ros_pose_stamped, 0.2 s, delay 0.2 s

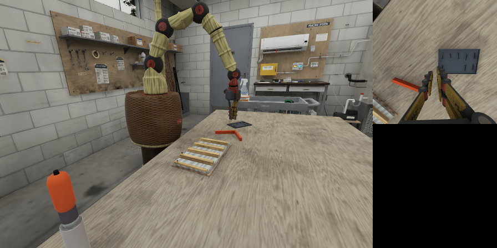R 525 167 840, 0 -1 -100, 64 77 -1, 11. Base. Camera 716 -966 1141, -41 86 -29, 91 42 -3
pose: {position: {x: 0.5249, y: 0.1674, z: 0.8404}, orientation: {x: 0.339, y: 0.941, z: -0.005, w: 0.004}}
gripper: {position: 0.0110}
base: {forward: 0.0000, left: 0.0000, turn_left: 0.000}

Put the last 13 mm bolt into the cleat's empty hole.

pose: {position: {x: 0.5385, y: 0.2290, z: 0.8124}, orientation: {x: 0.313, y: 0.950, z: -0.002, w: 0.004}}
base: {forward: 0.0000, left: 0.0001, turn_left: 0.000}
